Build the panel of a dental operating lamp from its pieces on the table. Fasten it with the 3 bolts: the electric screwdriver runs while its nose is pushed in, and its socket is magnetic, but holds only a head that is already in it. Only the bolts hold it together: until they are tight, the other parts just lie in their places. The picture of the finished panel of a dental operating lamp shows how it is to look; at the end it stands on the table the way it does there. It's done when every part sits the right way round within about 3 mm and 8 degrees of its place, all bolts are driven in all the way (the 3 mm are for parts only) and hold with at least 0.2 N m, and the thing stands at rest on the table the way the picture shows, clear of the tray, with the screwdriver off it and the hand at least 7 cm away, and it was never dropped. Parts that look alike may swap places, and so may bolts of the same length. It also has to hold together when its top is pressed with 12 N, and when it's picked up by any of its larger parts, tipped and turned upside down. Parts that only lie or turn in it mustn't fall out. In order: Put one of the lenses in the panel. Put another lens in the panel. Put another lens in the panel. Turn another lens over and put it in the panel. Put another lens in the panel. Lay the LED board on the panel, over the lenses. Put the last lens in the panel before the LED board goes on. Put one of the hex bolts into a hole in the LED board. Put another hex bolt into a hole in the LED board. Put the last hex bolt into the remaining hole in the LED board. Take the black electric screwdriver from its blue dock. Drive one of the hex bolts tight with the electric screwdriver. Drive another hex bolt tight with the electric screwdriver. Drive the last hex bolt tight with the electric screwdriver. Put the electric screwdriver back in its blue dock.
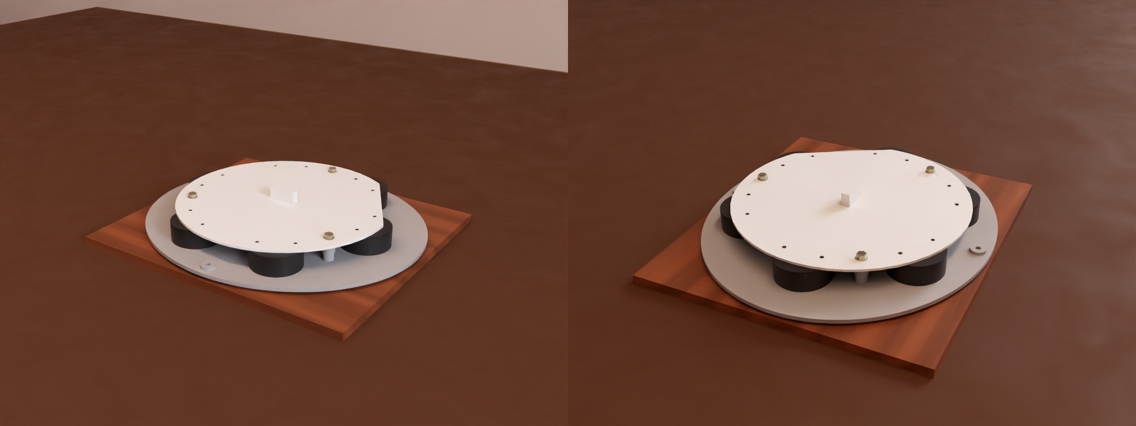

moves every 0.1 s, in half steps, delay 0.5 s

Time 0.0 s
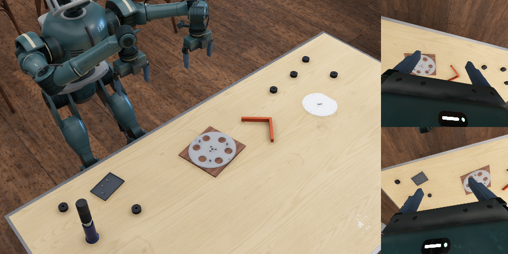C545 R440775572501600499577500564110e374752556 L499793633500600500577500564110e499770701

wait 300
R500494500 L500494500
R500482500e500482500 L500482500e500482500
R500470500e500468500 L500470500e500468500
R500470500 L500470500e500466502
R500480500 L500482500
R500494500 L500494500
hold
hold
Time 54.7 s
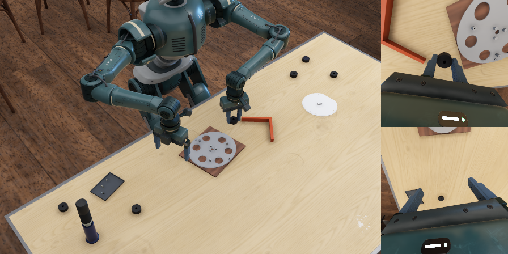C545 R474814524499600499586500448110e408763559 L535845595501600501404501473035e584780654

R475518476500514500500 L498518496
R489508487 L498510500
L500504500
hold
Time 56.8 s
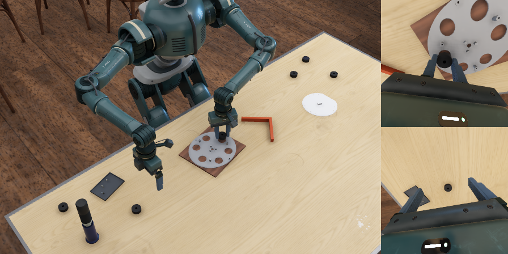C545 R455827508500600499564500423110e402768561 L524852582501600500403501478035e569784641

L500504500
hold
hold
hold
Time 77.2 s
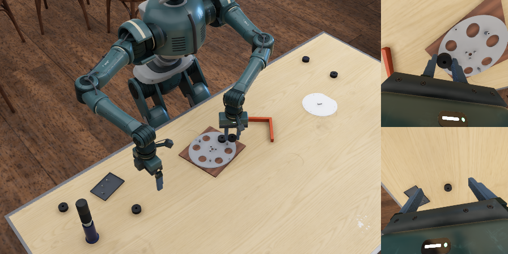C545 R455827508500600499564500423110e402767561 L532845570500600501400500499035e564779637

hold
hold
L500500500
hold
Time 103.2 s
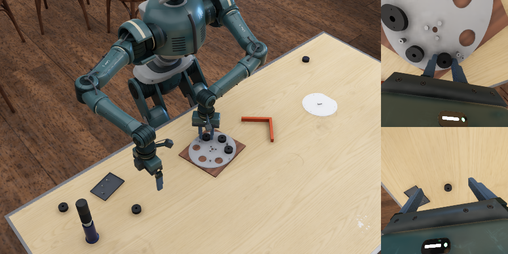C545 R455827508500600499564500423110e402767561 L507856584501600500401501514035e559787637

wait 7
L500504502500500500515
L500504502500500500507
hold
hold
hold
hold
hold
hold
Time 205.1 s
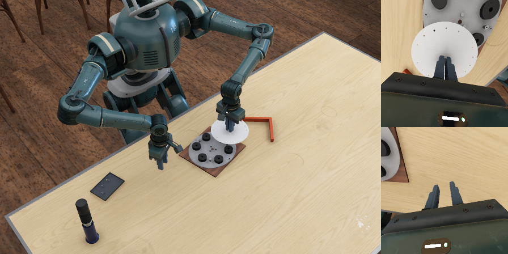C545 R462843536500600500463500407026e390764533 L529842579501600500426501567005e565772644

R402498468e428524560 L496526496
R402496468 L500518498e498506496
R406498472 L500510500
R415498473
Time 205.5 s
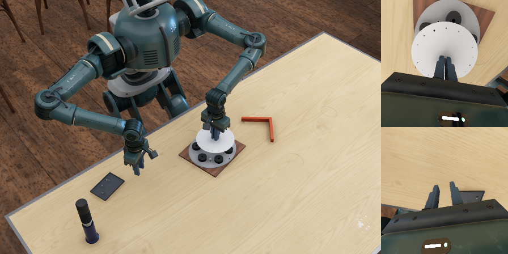C545 R440842529500600500463500407026e369766542 L515845571500600500423500564005e556775632

R431498479e470516539
R454500485 L502500500
R477500490
R490500497
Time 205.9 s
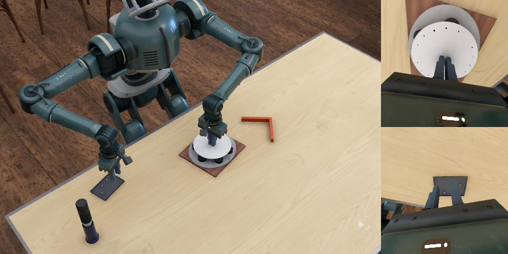C545 R421842523500600500463500407026e352771555 L513850569500600500423500564005e554778630

R498500500
hold
hold
hold
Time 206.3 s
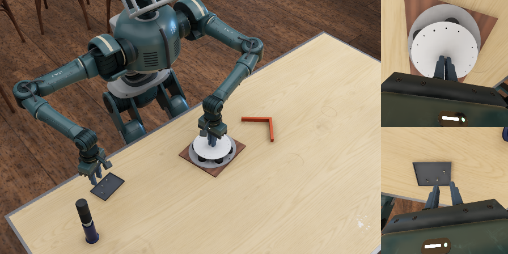C545 R403841518500600500463500407026e345774564 L513851569500600500423500564005e554778630

hold
hold
hold
hold
hold
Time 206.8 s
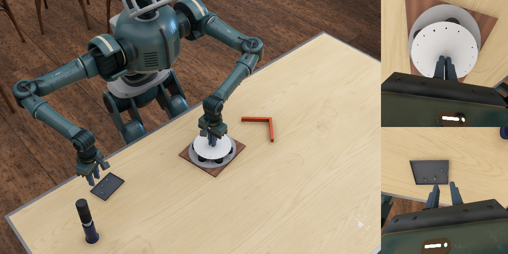C545 R402841518499600500463500407026e345774564 L513850569500600500423500564005e554778630

L500504500500498500500
L500508500
L500510498498498498500
L500510498
L500508500
L500506500
L500504500
L500506500
hold
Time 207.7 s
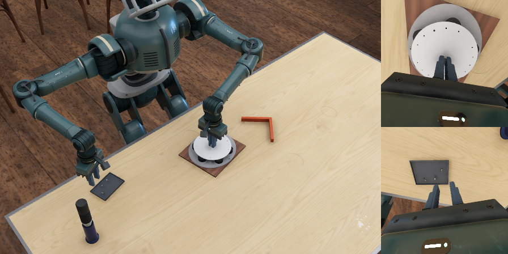C545 R402841518499600500463500407026e345774564 L513852569501600500422501563005e554779630

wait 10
L500504500
L500502498
hold
hold
L502502500
hold
L500502502
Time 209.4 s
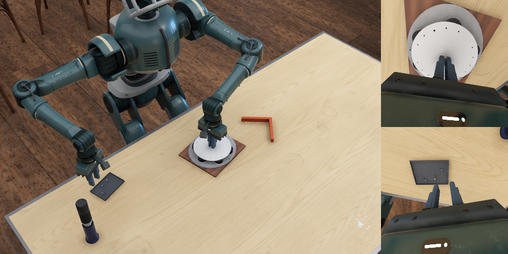C545 R402841518499600500463500407026e345774564 L513853569501600499422501563005e554779630

hold
L498502500
L500502498
L500504500
hold
hold
L500506500
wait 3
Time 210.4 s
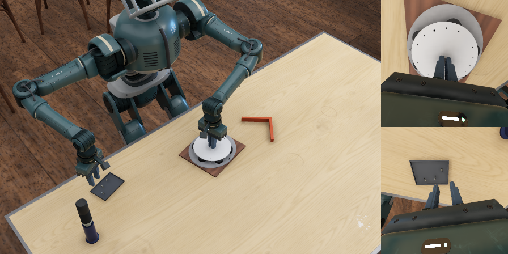C545 R402841518499600500463500407026e345774564 L513853569501600499422501563005e554779630

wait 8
L500504500
L500502500
L502502500
hold
hold
L500502502
hold
L498502500
L500502498
hold
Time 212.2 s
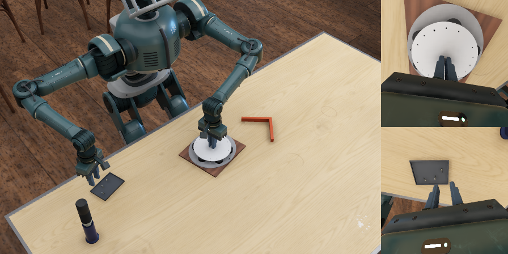C545 R402841518499600500463500407026e345774564 L513853569501600499422501563005e554779630

hold
L500502500
L500504500
hold
hold
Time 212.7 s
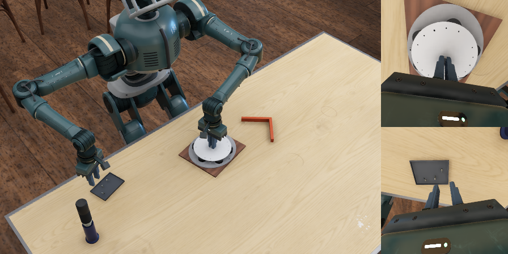C545 R402841518499600500463500407026e345774564 L513853569501600499422501563005e554779630

hold
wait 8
L500504500500500500517
hold
hold
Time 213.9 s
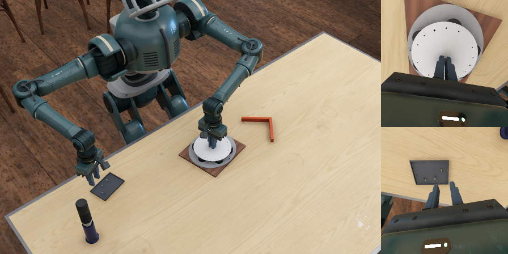C545 R402841518499600500463500407026e345774564 L513853569501600499422501563005e554779630

hold
hold
hold
hold
hold
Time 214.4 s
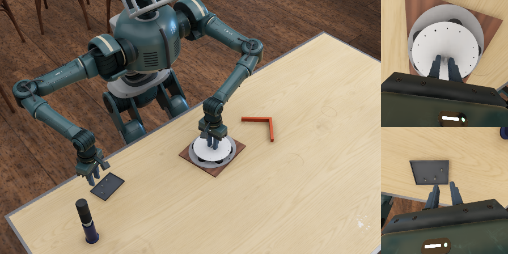C545 R402841518499600500463500407026e345774564 L513853568501600499422501563022e554779630

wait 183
R502502500 L500500500
R510504497500502502500 L500492502
R517510494503502506500 L500482502
R525520493505504508500 L504468504
R529530493505504510500 L511458509
R525538493503504508500 L527460523
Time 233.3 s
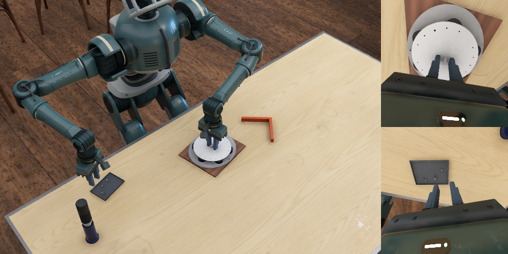C545 R402841518499600500463500407026e345774564 L513853569501600499422501563022e554779630

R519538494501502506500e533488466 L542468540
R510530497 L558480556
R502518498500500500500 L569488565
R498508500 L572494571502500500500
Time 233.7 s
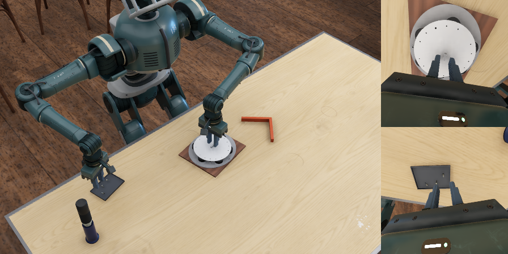C545 R406844516495600502460500408026e349773559 L514848570501600499422501563022e555777631

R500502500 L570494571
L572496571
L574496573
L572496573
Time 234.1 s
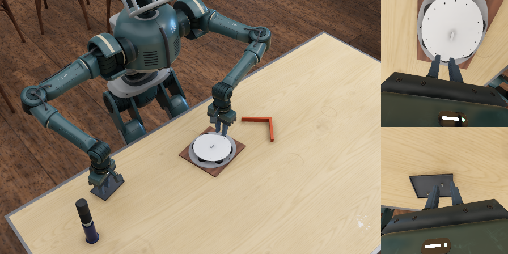C545 R410852515491600504459500409026e355771552 L524842579501600499422502563022e562772640

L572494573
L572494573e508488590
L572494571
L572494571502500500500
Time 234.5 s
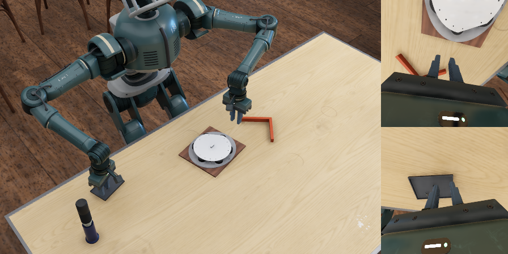C545 R410852515491600504459500409026e356771552 L540841595501600499422501563022e571771660

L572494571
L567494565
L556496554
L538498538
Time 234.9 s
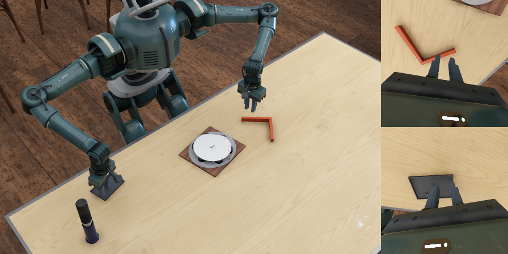C545 R410852515491600504459500409026e356770552 L556840611501600499422501563022e574769681

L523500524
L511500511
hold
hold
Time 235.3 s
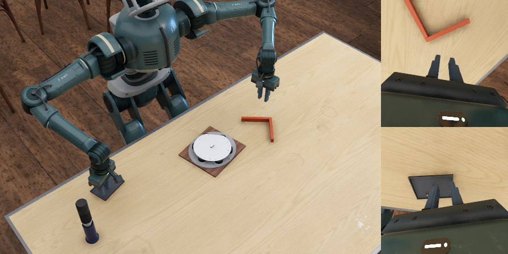C545 R410852515491600504459500409026e356770552 L571838625501600499422501563022e573769698

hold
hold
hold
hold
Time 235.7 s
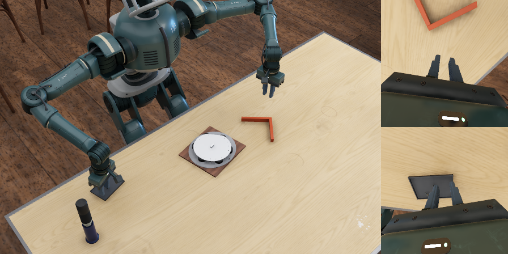C545 R410852515491600504459500409026e356770552 L575838630501600500422501563022e571769704

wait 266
R500496502500496500500
R500490504500490500500
R503482506500480500500
R505474508500468498500
R505472510500460498500
R505476512500454498500
R505484513500450500500
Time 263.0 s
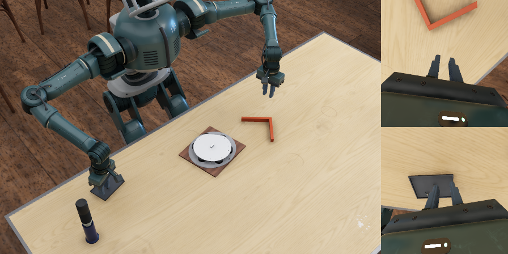C545 R410852515491600504460500408026e356770552 L575838630501600500422501563022e571769704

R505492512500450500500
R505500513500450500500
R505504513500450500500
R505510513500448500500e496508504
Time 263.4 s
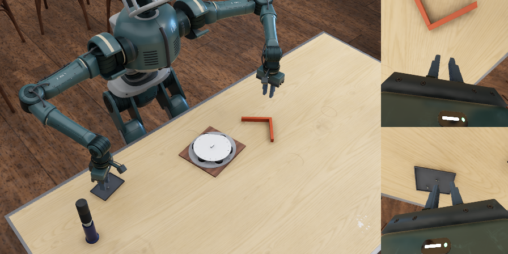C545 R410846517492600501486500401026e354770554 L575838630501600500422501563022e571769704

R505518513500450500500
R503524512500456502500
R503526510500464502500
R505524508500474500500
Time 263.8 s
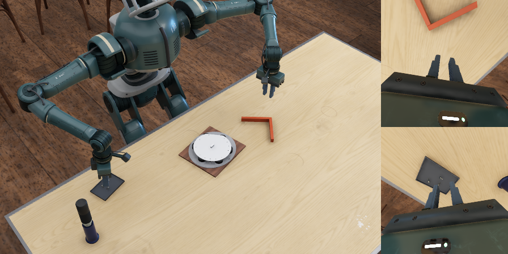C545 R411845520492600498520500402026e352770555 L575838630501600500422501563022e571769704

R502516504500484500500
R500508502500492500500
hold
hold
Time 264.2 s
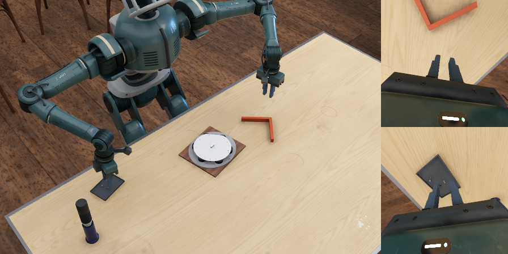C545 R412849523493600495557500418026e352772556 L575838630501600500422501563022e571770704

hold
hold
hold
hold
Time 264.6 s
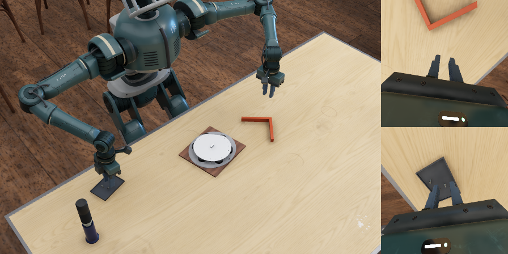C545 R413852524493600494565500424026e352772555 L575838630501600500422501563022e571770704

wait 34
R500502500500498500485
R500508500
R500516500500498500500
R500520500498496500500
R500522502
R500518502
R498512500
R500508500
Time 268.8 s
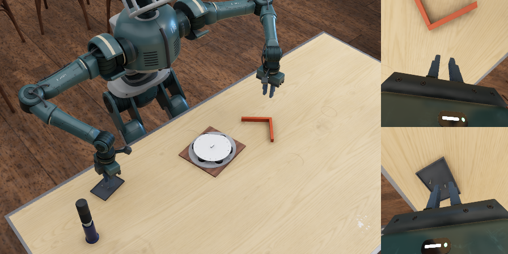C545 R413853524493600494566500425017e352772555 L575838630501600500422501563022e571770704

R500506500
hold
R500502500502500500489
hold
